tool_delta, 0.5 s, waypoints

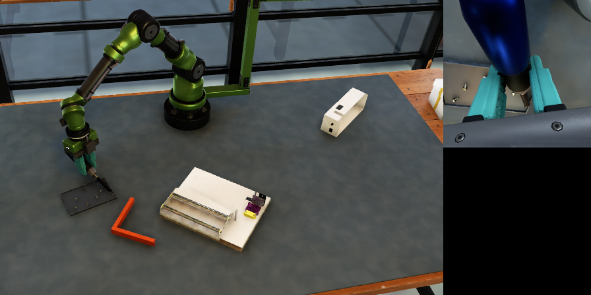R -334 1194 1172, 10 99 -8, 60 0 80, 30. Camera 1243, 5 68 73, 100 -7 0

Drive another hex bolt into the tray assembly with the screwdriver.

R491498503500500500490
